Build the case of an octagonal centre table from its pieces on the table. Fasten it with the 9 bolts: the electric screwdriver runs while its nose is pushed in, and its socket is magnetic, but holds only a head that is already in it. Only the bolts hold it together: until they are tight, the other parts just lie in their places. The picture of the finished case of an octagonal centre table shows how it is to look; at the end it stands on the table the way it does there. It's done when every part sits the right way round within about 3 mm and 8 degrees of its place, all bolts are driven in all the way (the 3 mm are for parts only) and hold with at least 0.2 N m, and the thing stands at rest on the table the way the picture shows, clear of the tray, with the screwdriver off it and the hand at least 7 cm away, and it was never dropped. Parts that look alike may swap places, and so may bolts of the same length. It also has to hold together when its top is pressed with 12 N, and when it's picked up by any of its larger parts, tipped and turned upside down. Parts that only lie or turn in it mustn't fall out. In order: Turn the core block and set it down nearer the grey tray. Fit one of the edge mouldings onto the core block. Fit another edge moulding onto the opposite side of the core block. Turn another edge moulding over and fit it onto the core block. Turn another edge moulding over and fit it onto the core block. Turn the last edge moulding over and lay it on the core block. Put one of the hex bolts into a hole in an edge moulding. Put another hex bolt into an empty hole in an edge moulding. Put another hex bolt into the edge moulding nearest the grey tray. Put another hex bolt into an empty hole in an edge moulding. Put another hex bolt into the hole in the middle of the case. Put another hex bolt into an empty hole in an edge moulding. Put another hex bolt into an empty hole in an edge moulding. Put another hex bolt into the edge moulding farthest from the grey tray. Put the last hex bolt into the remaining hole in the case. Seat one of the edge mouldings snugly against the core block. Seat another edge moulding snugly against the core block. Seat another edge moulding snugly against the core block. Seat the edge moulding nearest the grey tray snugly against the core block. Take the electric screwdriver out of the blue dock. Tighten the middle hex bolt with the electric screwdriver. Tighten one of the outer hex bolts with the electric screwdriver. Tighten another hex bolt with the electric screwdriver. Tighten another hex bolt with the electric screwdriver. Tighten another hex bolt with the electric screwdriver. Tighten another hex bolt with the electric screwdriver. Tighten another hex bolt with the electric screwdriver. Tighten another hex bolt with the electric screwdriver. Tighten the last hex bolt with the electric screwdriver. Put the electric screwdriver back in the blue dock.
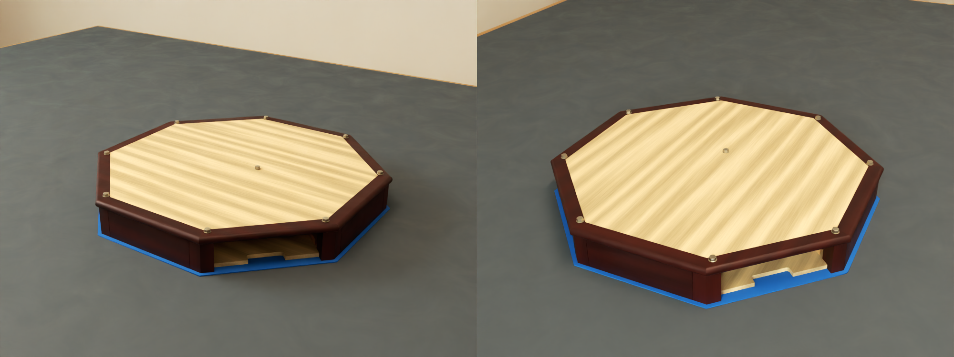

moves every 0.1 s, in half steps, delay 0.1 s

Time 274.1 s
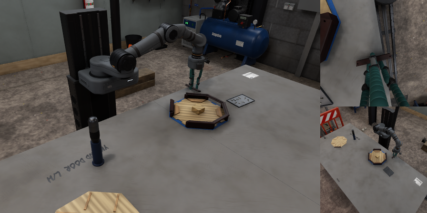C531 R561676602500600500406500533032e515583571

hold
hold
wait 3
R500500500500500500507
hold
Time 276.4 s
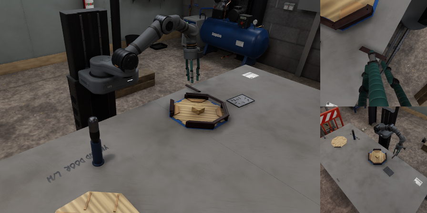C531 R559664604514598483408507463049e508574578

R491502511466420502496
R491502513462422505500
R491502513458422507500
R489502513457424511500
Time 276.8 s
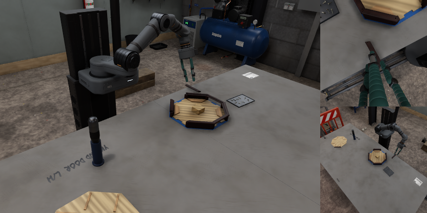C531 R557665607526592470446488416043e504573587

R489502511455428513500
R491502511453428515500
R491500511451430518497
R489500511447432522507
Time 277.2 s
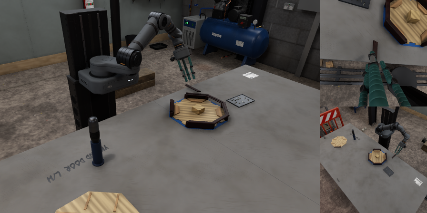C531 R555665609537582457501454411043e500574597

R489502513446436524500
R491502513444438524500
R491500513442440526500
R489500513440444530500
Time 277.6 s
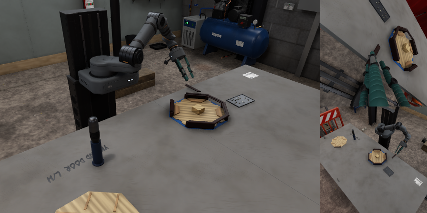C531 R553665612547570446548429449040e497577609

R489500513438446533500
R489502513436450533503
R489500513434452535497
R489500513435456537500
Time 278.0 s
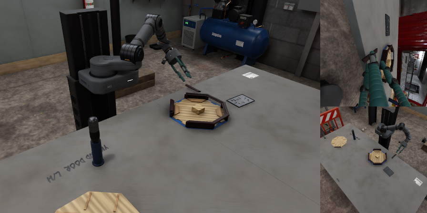C531 R551665615555555437575435508043e494582622

R489500513433460539500
R489500513431464541500
R489500513431466541500
R489500513429470543500
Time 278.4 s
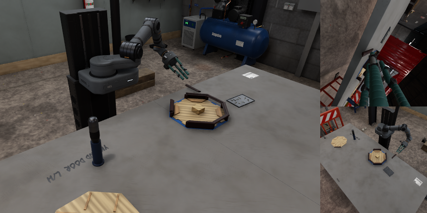C531 R548665618560538430580477556037e491589635

R489500513427474543500
R489500513427476545503
R489500513427480545497
R489500513427486545500
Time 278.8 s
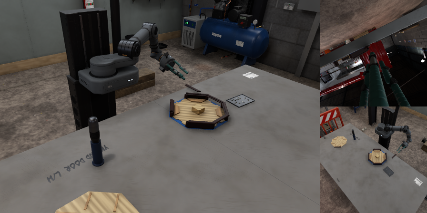C531 R546665621564520426565537566040e487599645

R491504513431490543500
R494514504442494536500
R502524496456496527500
R509536489473498516500
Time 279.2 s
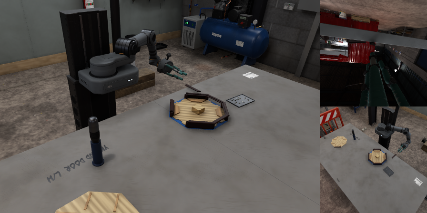C531 R544667622565503424543580541034e485612652

R513542487487498509500
R513542485494498504500
R511534487
R508520493
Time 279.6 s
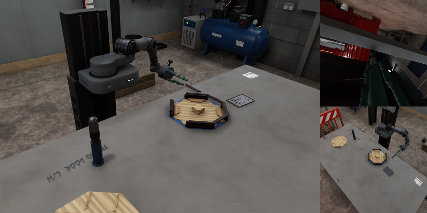C531 R547675619566499425538587532034e486623650

hold
hold
hold
hold
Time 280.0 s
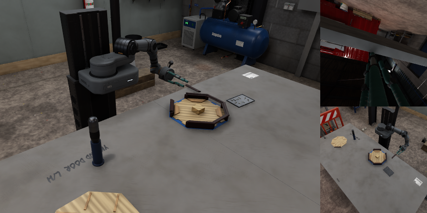C531 R547677619566500425538586533034e486625650

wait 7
R504504494500502500500
R511510485
R515510481
R515506481
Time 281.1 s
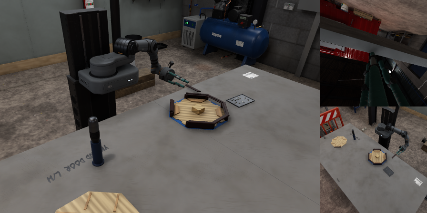C531 R548678618565500424538586533034e488626649

R515504483
R515502483
R511500487
hold
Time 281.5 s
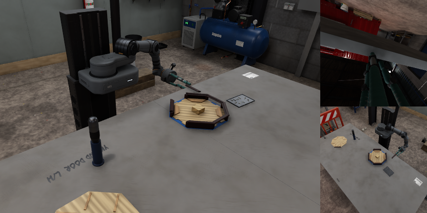C531 R552679613565500424538586533034e491627647

R500500500
R500500500
hold
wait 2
R500500500500500500472
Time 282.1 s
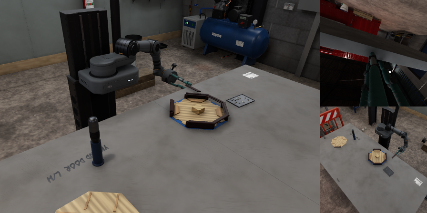C531 R552679613565500424538586533034e491626646

hold
hold
hold
hold
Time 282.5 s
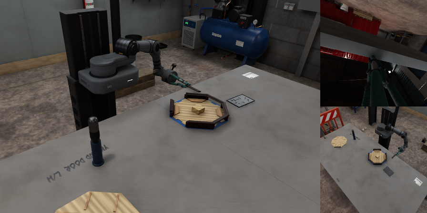C531 R552679613565500424538586533011e491626646

hold
hold
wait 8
R500500500
R500490502
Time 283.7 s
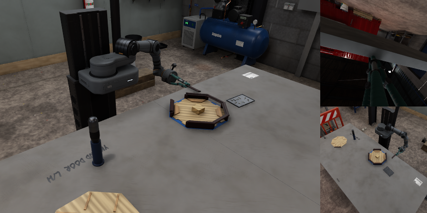C531 R552679613565500424538586532011e491626646

R502478502
R500472500502502498500
R500476498506502494500
R500484500518500477500
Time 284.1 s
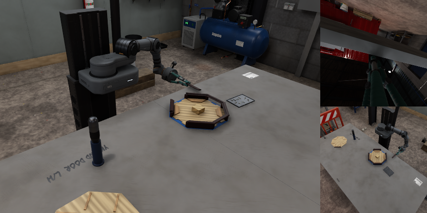C531 R553675613565500424538586533011e492622647

R500492500533500459500
R500498500544500445500
R500500500553502436500
R500500500559500432500
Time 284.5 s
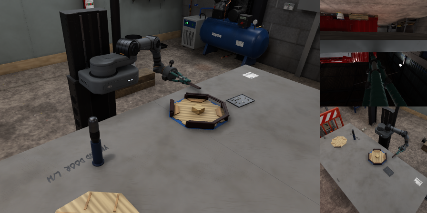C531 R553673613565499424559562551011e492620646

R500500498561500431500
R500500500559500432500
R500500500559500430500
R500500502559500430500e499512480
